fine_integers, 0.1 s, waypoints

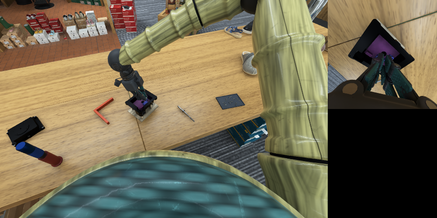R 597 149 111, 4 -25 -97, 98 -17 8, 6. Base. Camera 123 4 657, 59 3 -81, 6 -100 0
59697,14897,11093,22351,18690,-1941,606,0,0,0

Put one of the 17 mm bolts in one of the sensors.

59630,14751,10162,22335,18728,-1902,359,27,-1,6
